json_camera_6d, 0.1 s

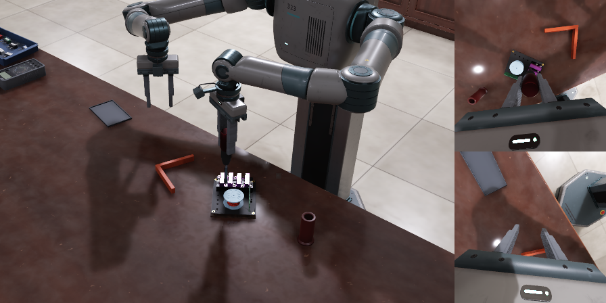R -222 -161 2021, -2 80 60, 100 -3 8, 60. L -2 -17 1758, -2 80 60, -50 -52 69, 37. Base. Camera 1217, 2 -80 -60
{"right": {"position": [-0.222, -0.161, 2.021], "rotation": [-0.086, -0.595, 0.799, 0.996, -0.032, 0.083], "gripper": 0.060}, "left": {"position": [-0.002, -0.017, 1.758], "rotation": [-0.868, 0.282, -0.409, -0.496, -0.525, 0.691], "gripper": 0.037}, "base": [0.000, 0.000, 0.000]}

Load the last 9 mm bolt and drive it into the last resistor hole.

{"right": {"position": [-0.222, -0.161, 2.021], "rotation": [-0.086, -0.595, 0.799, 0.996, -0.032, 0.083], "gripper": 0.060}, "left": {"position": [-0.001, -0.016, 1.759], "rotation": [-0.868, 0.281, -0.410, -0.497, -0.524, 0.692], "gripper": 0.028}, "base": [0.000, 0.000, 0.000]}
